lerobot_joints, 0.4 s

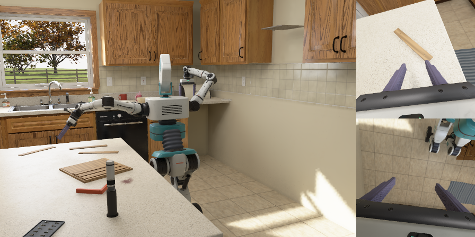R joints -12 136 37 90 -44 103 -154, 382 -333 312, 0 0 -100, 1 100 0, 128. L joints 62 128 -79 97 -113 64 70, 124 829 85, -6 63 -78, 100 -1 -8, 62. Torso joints 199. Base. Camera -2353 898 594, 91 -38 -16, -38 -92 -1
{"right_j1.pos": -12.4, "right_j2.pos": 135.9, "right_j3.pos": 36.5, "right_j4.pos": 89.7, "right_j5.pos": -44.0, "right_j6.pos": 103.5, "right_j7.pos": -153.7, "right_grip.pos": 100, "left_j1.pos": 62.1, "left_j2.pos": 127.8, "left_j3.pos": -78.8, "left_j4.pos": 96.6, "left_j5.pos": -113.5, "left_j6.pos": 63.8, "left_j7.pos": 70.4, "left_grip.pos": 48, "t1.pos": 198.7, "forward.pos": 0.0, "left.pos": 0.0, "turn_left.pos": 0.0}

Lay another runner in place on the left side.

{"right_j1.pos": -12.3, "right_j2.pos": 135.9, "right_j3.pos": 36.6, "right_j4.pos": 89.5, "right_j5.pos": -43.9, "right_j6.pos": 103.6, "right_j7.pos": -153.8, "right_grip.pos": 100, "left_j1.pos": 58.7, "left_j2.pos": 108.0, "left_j3.pos": -73.3, "left_j4.pos": 67.9, "left_j5.pos": -116.8, "left_j6.pos": 74.0, "left_j7.pos": 82.1, "left_grip.pos": 48, "t1.pos": 197.7, "forward.pos": -0.1, "left.pos": 0.0, "turn_left.pos": 0.0}
